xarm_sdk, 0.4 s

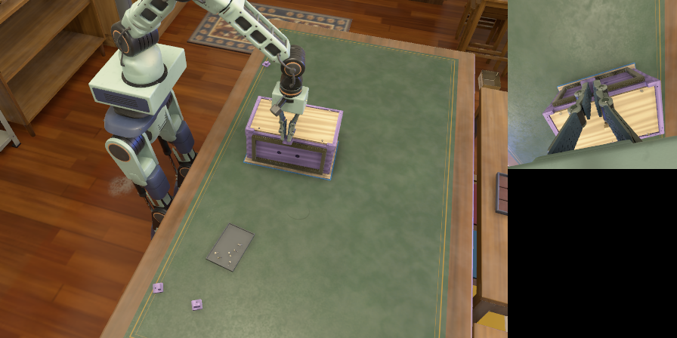R 530 -42 986, -1 0 -100, -100 0 1, 7. Base. Camera 738 -1001 2000, -20 60 -77, 95 31 -1
arm.set_servo_cartesian([529.8, -42.2, 986.1, 179.5, -0.2, -89.8])
arm.set_gripper_position(43)
base.move(0.0, 0.0, 0.0)

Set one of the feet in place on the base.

arm.set_servo_cartesian([609.6, 1.2, 992.6, 179.6, 0.0, -88.3])
arm.set_gripper_position(0)
base.move(-0.1, 0.2, 0.0)
